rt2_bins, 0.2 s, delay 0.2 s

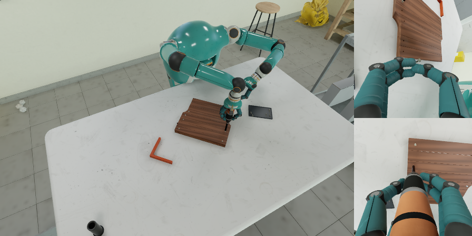R 591 -106 157, 0 1 -100, -64 -77 -1, 25, tips 0 -22 145, 12 22 146, -12 19 146. L 437 67 104, 1 -74 -67, -62 -53 58, 0, tips 0 6 129, 12 -3 130, -12 -3 130. Base. Camera 1151 -687 1065, -58 27 -77, 44 90 -1

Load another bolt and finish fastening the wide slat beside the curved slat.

0 121 129 146 137 128 128 234 128 128 128 128 128 128 128 128 128 128 128 128 128 128 128 255 128 128 128 128 128 128 128 128 128 128 128 128
